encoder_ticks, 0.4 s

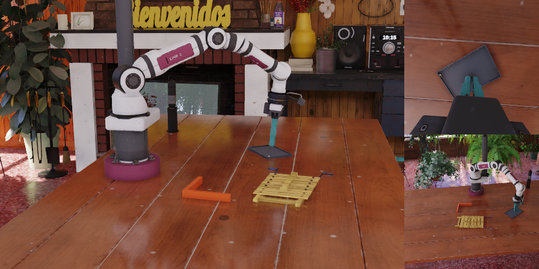R joints -37 63 59 -18 75 -164, 402 314 35, -10 -3 -99, 2 100 -3, 6. Camera 556 -1611 514, -20 95 -23, 98 20 -1
1628,2762,2725,1838,2897,185,6

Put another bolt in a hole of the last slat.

1670,2666,2901,1696,2781,441,4
